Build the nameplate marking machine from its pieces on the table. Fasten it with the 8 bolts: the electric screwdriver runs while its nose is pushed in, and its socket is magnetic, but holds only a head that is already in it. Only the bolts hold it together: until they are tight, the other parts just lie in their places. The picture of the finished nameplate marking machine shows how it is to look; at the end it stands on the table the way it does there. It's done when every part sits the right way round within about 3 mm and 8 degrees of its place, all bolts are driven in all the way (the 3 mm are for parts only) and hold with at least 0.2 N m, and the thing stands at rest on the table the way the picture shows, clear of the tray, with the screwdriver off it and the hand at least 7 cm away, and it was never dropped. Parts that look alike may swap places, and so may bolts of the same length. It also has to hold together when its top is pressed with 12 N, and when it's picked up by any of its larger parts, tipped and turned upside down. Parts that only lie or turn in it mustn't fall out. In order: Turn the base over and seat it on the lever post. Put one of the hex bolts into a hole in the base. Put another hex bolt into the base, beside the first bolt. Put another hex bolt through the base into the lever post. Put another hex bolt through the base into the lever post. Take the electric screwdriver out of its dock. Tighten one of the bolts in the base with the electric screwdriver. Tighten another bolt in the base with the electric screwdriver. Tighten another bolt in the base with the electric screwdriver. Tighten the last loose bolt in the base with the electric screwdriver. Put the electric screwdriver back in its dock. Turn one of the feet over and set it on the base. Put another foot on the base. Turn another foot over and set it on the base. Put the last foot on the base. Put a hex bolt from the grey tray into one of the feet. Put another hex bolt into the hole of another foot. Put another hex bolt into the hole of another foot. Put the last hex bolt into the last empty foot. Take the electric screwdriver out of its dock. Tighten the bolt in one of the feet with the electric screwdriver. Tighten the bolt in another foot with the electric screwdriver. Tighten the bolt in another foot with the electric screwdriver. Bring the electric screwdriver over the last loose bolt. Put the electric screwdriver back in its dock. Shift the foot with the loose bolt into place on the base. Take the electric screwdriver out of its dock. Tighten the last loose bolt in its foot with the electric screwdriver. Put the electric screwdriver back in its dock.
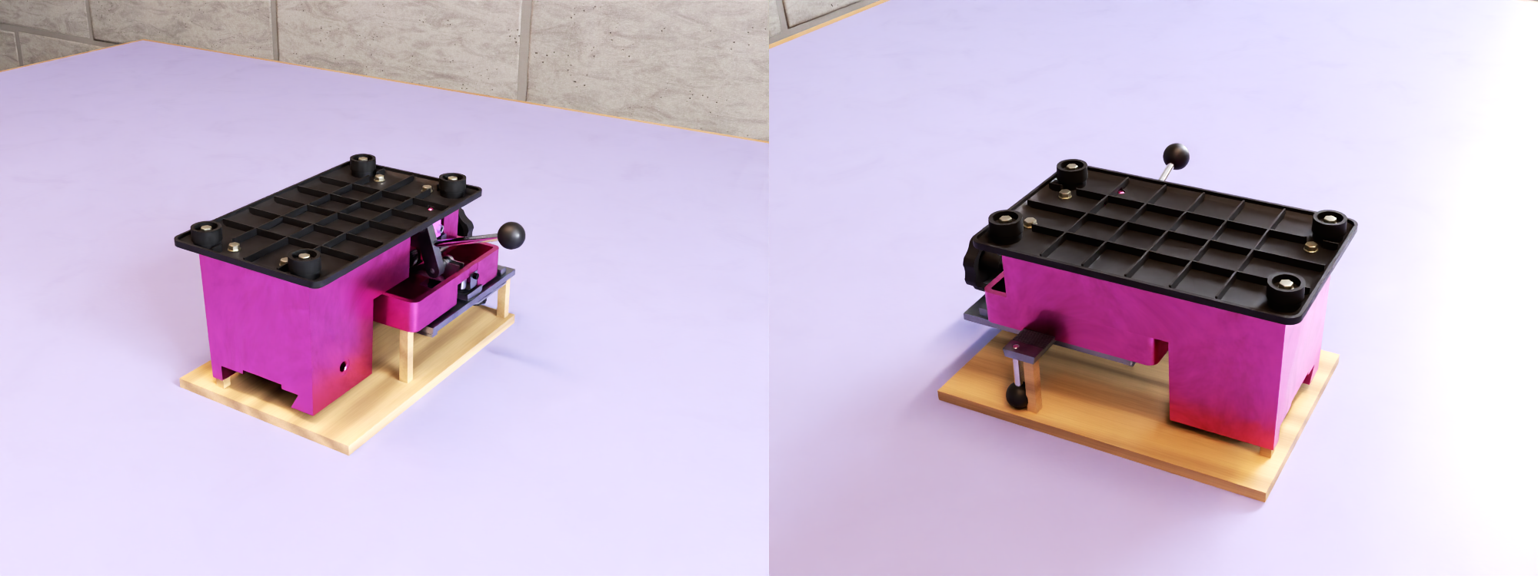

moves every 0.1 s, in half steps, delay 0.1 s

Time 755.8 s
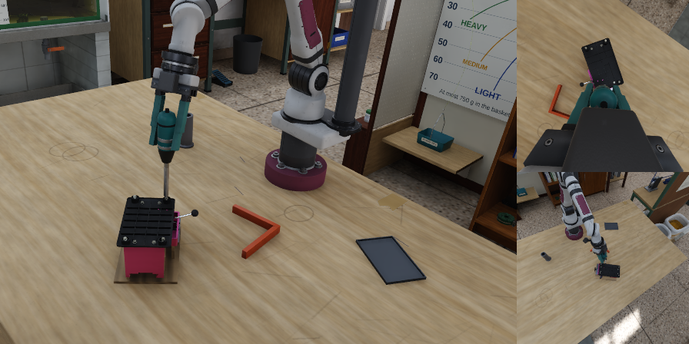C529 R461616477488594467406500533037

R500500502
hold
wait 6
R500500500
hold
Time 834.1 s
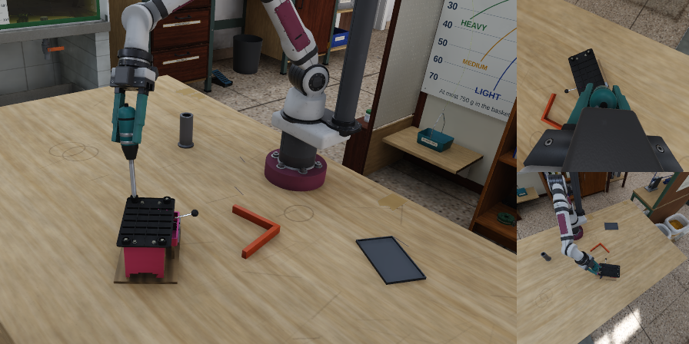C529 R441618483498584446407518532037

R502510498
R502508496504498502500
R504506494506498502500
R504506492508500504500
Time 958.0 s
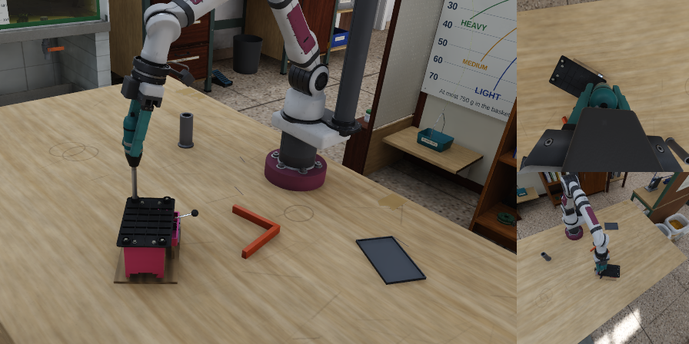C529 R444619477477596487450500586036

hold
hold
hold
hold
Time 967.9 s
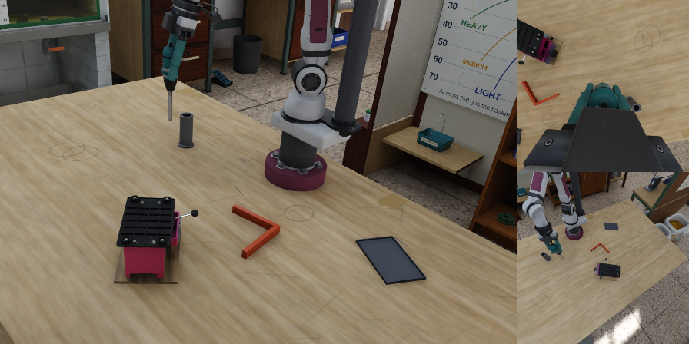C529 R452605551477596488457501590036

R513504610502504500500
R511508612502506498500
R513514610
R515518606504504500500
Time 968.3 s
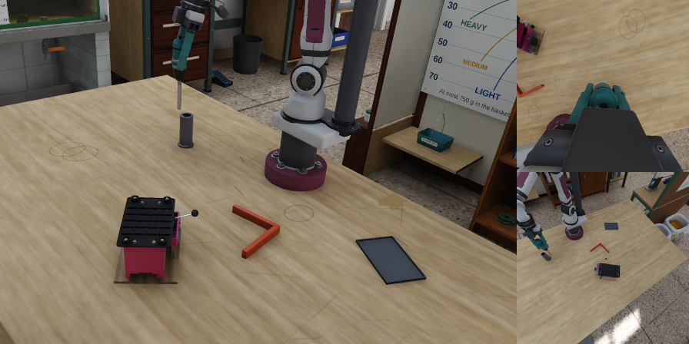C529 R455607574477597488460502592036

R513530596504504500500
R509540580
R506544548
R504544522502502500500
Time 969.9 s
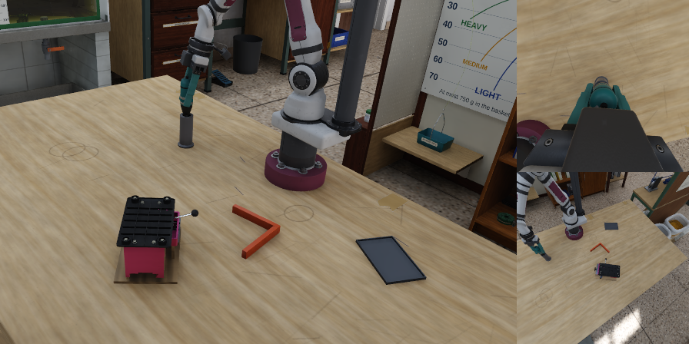C529 R457641594477597490462500593036

R500508500
R500504500
R500502500
R500502500
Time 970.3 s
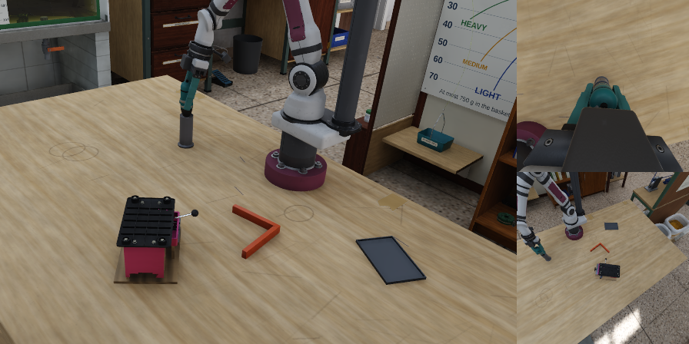C529 R458643594477597490462500593036

hold
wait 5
R500500500500500500524
hold
hold
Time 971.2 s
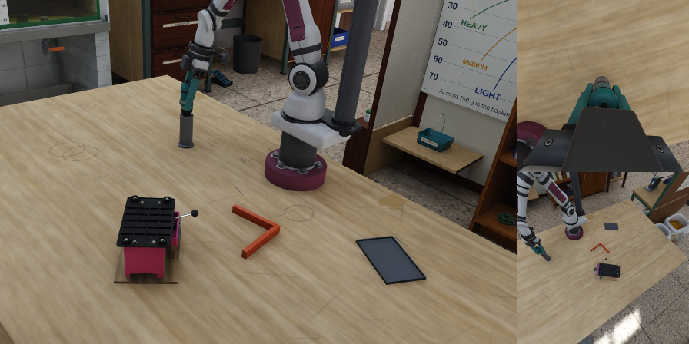C529 R458643594477597490462500593036

hold
hold
hold
R500496500
R500488500
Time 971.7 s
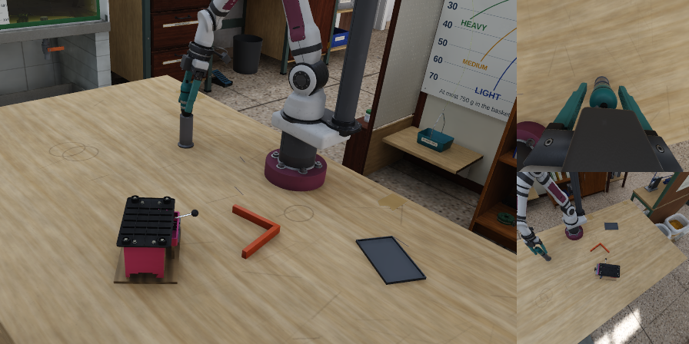C529 R458643594477597490462500593060

R500474500
R500456500
R500440500
R500430500
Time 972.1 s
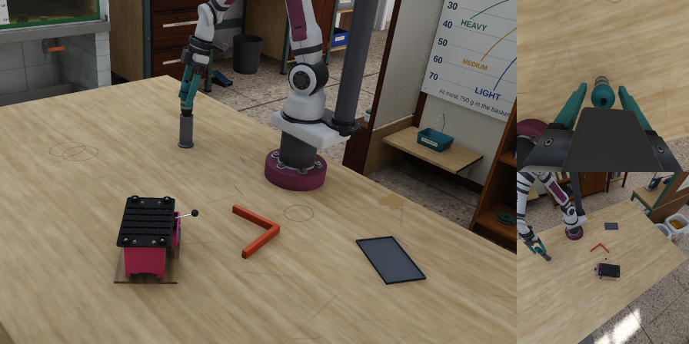C529 R458637594477597490462500593060

R498426500
R498430500
R500440498
R500456498
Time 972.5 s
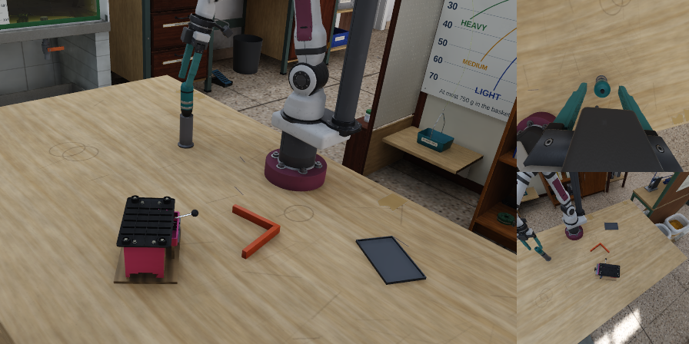C529 R457622594476597491462500593060

R500472498
R500486500
hold
hold
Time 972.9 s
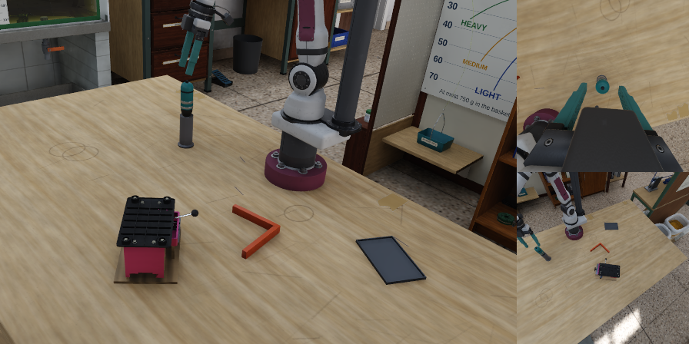C529 R458615594477597490462500593060

hold
hold
hold
hold
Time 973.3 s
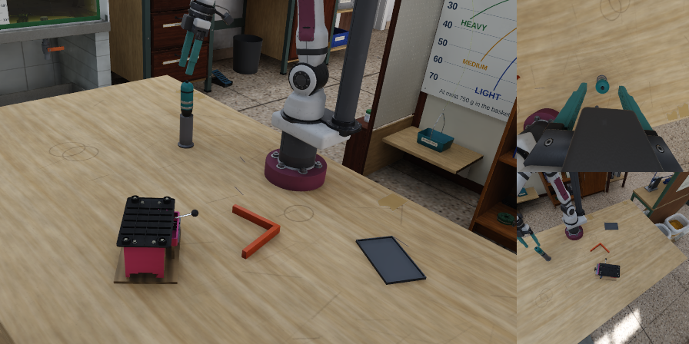C529 R458615594477597490462500593060

hold
hold
hold
hold
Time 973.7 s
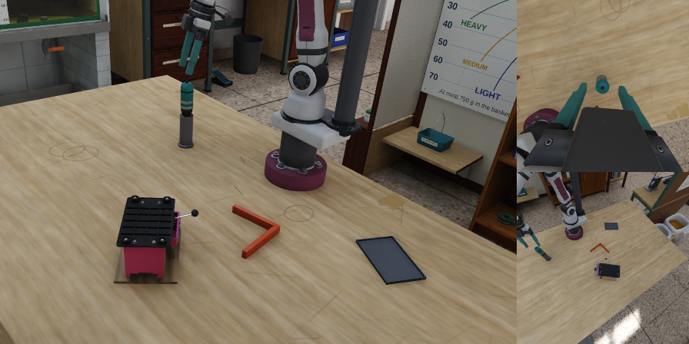C529 R458615594477597490462500593060

done
